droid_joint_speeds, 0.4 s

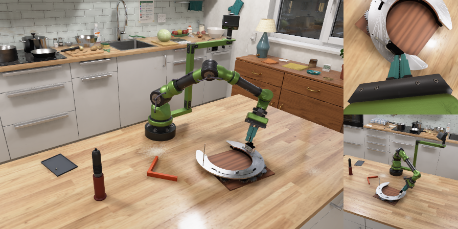R joints -20 50 35 78 -81 102 -99, 406 234 81, 9 -49 -87, -74 -61 27, 6. Camera 1101 -796 747, -71 56 -42, 61 79 3

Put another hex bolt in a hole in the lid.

[0.00, 0.00, 0.00, 0.00, 0.00, 0.00, 0.00, 0.78]
